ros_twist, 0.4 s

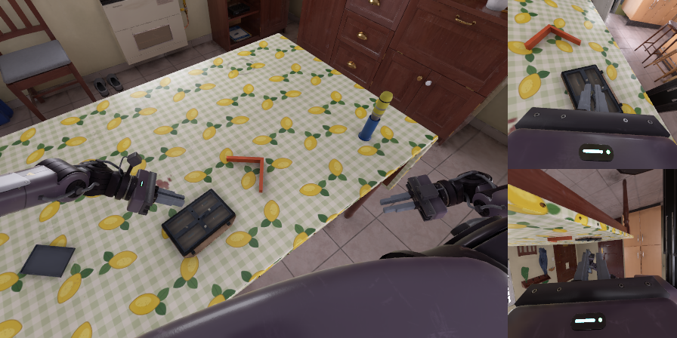R 278 -472 93, 25 91 -35, -96 26 0, 13. L 483 59 103, -25 -77 -59, -96 14 23, 6. Base. Head -20 55. Camera 122 -27 700, 54 -20 -82, -34 -94 0

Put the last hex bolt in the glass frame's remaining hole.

right_twist: {linear: {x: 0.000, y: 0.000, z: 0.000}, angular: {x: 0.00, y: 0.00, z: 0.00}}
right_gripper: {position: 0.013}
left_twist: {linear: {x: 0.003, y: -0.035, z: -0.114}, angular: {x: -0.26, y: -0.45, z: -0.35}}
left_gripper: {position: 0.005}
cmd_vel: {linear: {x: 0.000, y: 0.000}, angular: {z: 0.000}}
head: {pan: 0.00, tilt: 0.00}
